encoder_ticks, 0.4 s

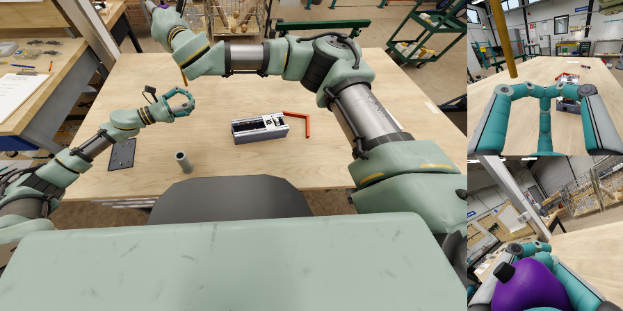R joints 90 5 -88 96 21 -72 -99, 642 180 396, 87 50 0, 23 -39 -89, 12, tips 0 3 136, -13 -8 57, 19 -13 86. L joints 38 50 -51 100 -37 33 -163, 544 117 194, 40 -92 2, -82 -35 44, 0, tips 0 8 132, 7 -4 132, -6 -3 132. Torso joints 324. Base. Camera 93 -1 581, 49 -3 -87, -5 -100 0
3069,2104,1048,3139,2283,1229,920,12,0,3,136,-13,-8,57,19,-13,86,2484,2621,1472,3184,1625,2420,190,0,0,8,132,7,-4,132,-6,-3,132,324,0,0,2048

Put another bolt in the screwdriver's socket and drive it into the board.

3049,2132,1059,3257,2321,1118,940,0,0,6,134,15,13,21,-21,0,22,2483,2621,1472,3184,1625,2421,189,0,0,5,131,3,-2,129,-2,-1,129,324,0,0,2048
